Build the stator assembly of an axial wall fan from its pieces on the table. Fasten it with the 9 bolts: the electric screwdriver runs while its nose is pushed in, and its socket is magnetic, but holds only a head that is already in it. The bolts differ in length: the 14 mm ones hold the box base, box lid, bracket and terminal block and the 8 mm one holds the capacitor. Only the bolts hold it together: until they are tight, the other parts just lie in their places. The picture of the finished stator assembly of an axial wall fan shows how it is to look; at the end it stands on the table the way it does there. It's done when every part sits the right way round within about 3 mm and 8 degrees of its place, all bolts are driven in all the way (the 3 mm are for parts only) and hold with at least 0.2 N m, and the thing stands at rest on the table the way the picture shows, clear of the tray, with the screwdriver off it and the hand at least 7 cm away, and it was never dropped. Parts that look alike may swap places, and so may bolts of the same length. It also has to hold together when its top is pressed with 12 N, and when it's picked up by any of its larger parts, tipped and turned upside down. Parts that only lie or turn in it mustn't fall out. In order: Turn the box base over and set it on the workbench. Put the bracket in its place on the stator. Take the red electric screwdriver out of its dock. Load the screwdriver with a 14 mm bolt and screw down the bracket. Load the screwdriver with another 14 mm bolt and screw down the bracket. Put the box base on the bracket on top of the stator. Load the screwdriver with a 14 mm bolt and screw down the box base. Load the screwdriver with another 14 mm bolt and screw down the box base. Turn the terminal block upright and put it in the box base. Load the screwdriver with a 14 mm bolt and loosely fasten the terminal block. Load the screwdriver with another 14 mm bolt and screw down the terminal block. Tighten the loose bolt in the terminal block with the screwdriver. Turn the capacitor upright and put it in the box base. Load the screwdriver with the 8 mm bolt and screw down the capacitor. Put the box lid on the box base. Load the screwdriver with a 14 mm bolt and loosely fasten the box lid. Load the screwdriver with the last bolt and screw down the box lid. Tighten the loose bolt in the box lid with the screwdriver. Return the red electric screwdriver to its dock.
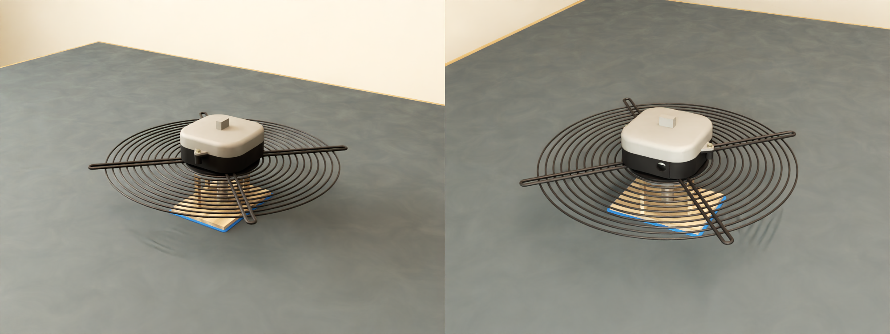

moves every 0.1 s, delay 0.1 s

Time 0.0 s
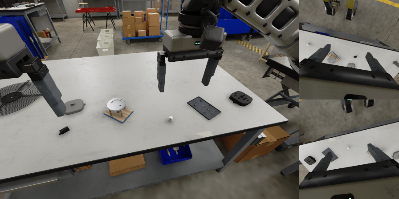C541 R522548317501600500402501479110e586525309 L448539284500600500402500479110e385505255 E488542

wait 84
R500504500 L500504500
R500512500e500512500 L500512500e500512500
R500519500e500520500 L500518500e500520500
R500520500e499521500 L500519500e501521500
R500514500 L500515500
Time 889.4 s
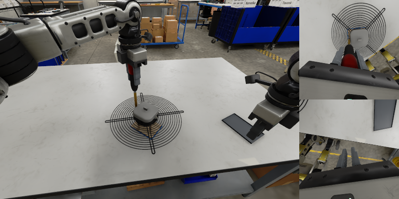C539 R576579305501600500587500550014e626536255 L486564354500600500560500420035e435519304 E500540

hold
hold
hold
hold
hold
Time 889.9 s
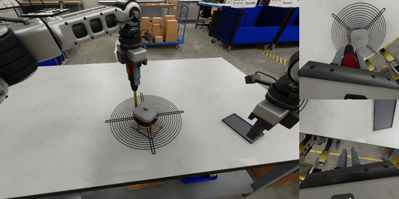C539 R576579305501600500587500550014e626536255 L486564354500600500560500420035e435519304 E500540

L499504500
hold
hold
L500505500
hold
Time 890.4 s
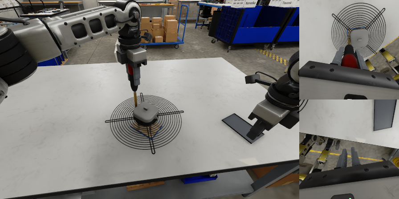C539 R576579305501600500587500550014e626536255 L486564354501600500560500420035e435519304 E500540

hold
hold
hold
hold
hold
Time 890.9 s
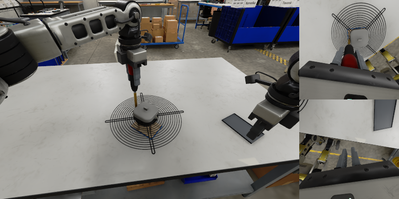C539 R576579305501600500587500550014e626536255 L486565354500600500560500420035e435519304 E500540

hold
hold
Le499507501
hold
L500505500
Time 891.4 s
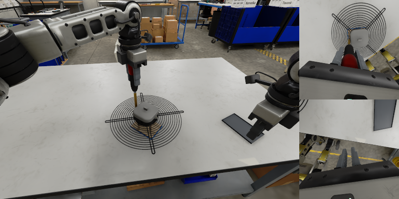C539 R576579305501600500587500550014e626536255 L486565354500600500560500420035e435521304 E500540

L500506501
hold
hold
hold
hold
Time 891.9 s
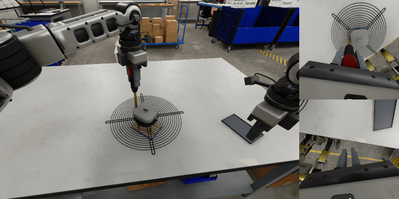C539 R576580305501600500587500550014e626536255 L486566355500600500560500420035e435522304 E500540

L499505500
hold
hold
L500505500
hold
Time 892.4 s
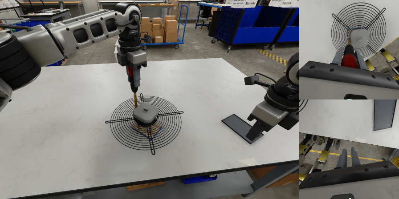C539 R576580305501600500587500550014e626536255 L486566354501600500560500420035e435522304 E500540

hold
hold
L500505500
hold
hold
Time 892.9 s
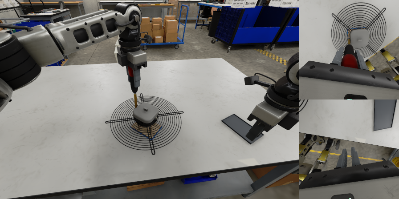C539 R576580305501600500587500550014e626536255 L486566354500600500560500420035e435522304 E500540

L500506500
hold
hold
hold
hold
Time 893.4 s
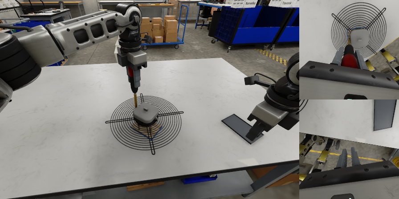C539 R576580305501600500587500550014e626536255 L486566354500600500560500420035e435522304 E500540

hold
hold
L500506500
hold
hold
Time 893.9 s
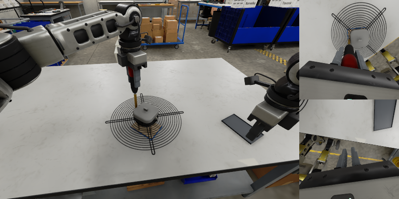C539 R576580305501600500587500550014e626536255 L486567354500600500560500420035e435522304 E500540

hold
hold
hold
hold
hold
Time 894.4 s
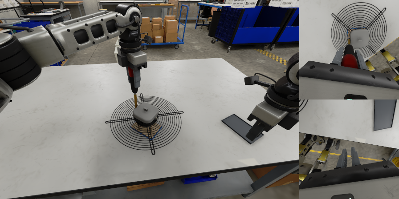C539 R576580305501600500587500550014e626536255 L486567354500600500560500420035e435522304 E500540

L500506501500501500500
hold
hold
L500505500
hold
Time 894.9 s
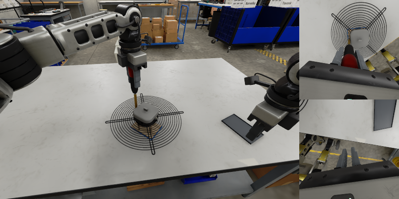C539 R576580305501600500587500550014e626536255 L486567355500600500559500420035e435522304 E500540

hold
hold
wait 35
L500503501500497500500
L500502501500492500500
L500500501500492500500
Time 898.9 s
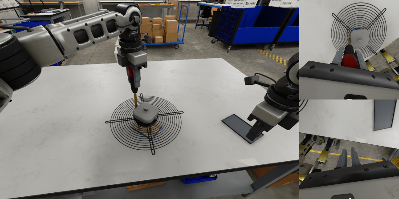C539 R576580305501600500587500550014e626536255 L486566354500600500562500421035e435522304 E500540

L500499500
L500495500
L499489500
L499486500
L500492499
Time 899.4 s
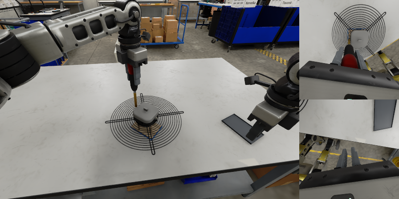C539 R576580305501600500587500550014e626536254 L486563354500600500566500425035e435521304 E500540

L501497500
hold
L500499500
hold
hold
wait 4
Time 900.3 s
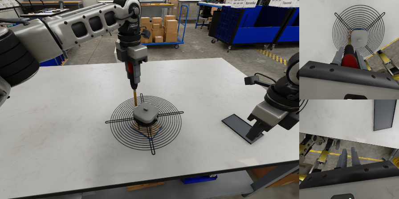C539 R576580305501600500587500550014e626536254 L486562354500600500566500425035e436520304 E500540

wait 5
L500494499
L501482499
L508475495
R500500500 L523482484500502500500
L536492475500504500500
L542497471500505500500
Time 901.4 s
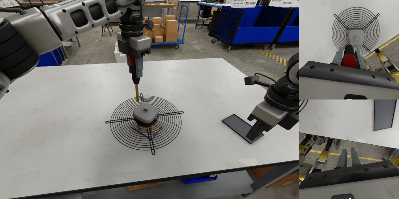C539 R576580305501600500587500550014e626536254 L490555351501600500565500424035e438516303 E500540

L538501474500504500500
L528509480500503500500
L517515487
L508517494500501499500
L502514499
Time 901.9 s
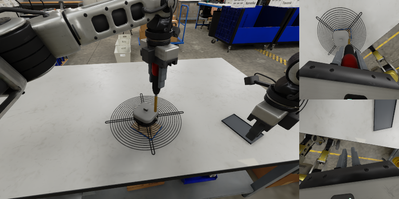C539 R576580305501600500587500550014e626536254 L507558339500600501560500420035e446517304 E500540

L499507501
hold
hold
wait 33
L500500499
L501502499
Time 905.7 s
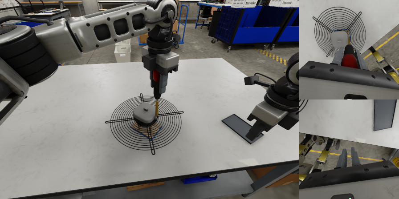C539 R576580305501600500587500550014e626536254 L507562339501600501560500420035e445519304 E500540

L501505499
hold
hold
L500499500
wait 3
L500500500
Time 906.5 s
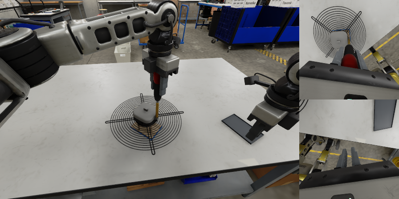C539 R576580305501600500587500550014e626536254 L508564339501600501560500420035e445520304 E500540

L500501500
L500503500
hold
L500501500
L500501500
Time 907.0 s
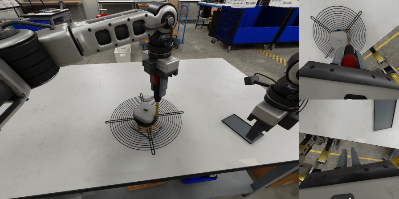C539 R576580305501600500587500550014e626536254 L508565339501600501560500420035e445521304 E500540

L500502499
L500503500
L500504500
hold
hold
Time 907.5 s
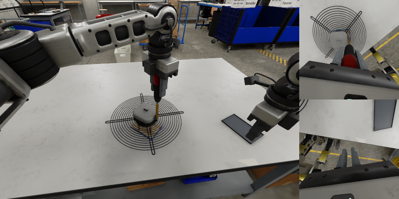C539 R576580305501600500587500550014e626536255 L508565339501600501560500420035e445521304 E500540

hold
L500504500
hold
hold
hold
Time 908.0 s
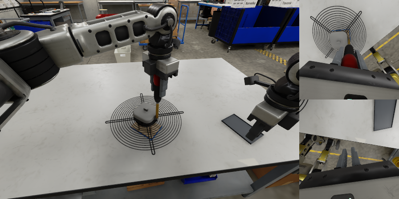C539 R576580305501600500587500550014e626536255 L508565339501600501560500420035e445521304 E500540

hold
L499503501500500501500
hold
hold
hold
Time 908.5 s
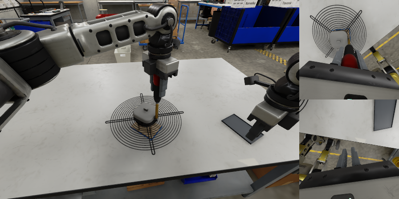C539 R576580305501600500587500550014e626536255 L508565339500600500560500420035e445521304 E500540

hold
hold
L500504500
hold
L501504500
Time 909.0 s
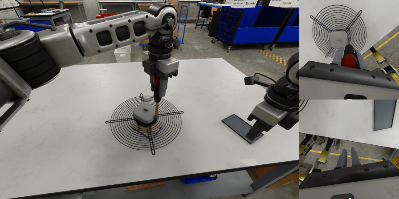C539 R576580305501600500587500550014e626536255 L508566339500600500560500420035e445521304 E500540

hold
hold
L500505501
hold
hold
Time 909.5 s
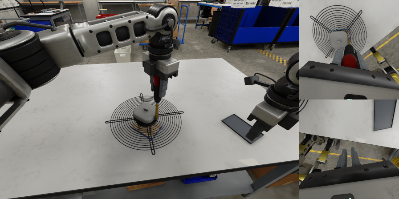C539 R576580305501600500587500550014e626536255 L508566339500600500560500420035e445521305 E500540

hold
hold
hold
hold
hold
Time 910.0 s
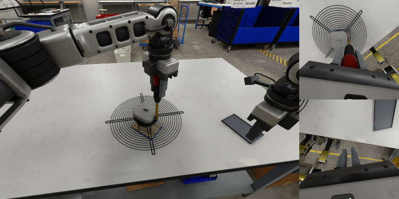C539 R576580305501600500587500550014e626536255 L508566339500600500560500420035e445521305 E500540

hold
L501504500
L501505500
hold
hold
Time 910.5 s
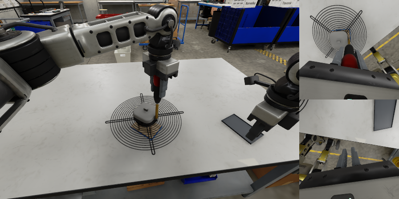C539 R576580305501600500587500550014e626536255 L508566339500600500560500420035e445521305 E500540

hold
L500504500
L500505500
hold
L501505500
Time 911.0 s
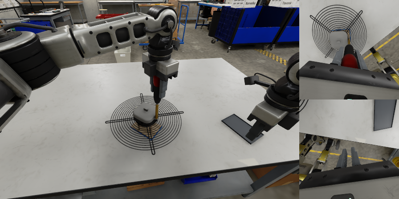C539 R576580305501600500587500550014e626536255 L508567339500600500560500420035e445522305 E500540

hold
hold
hold
hold
L501505500
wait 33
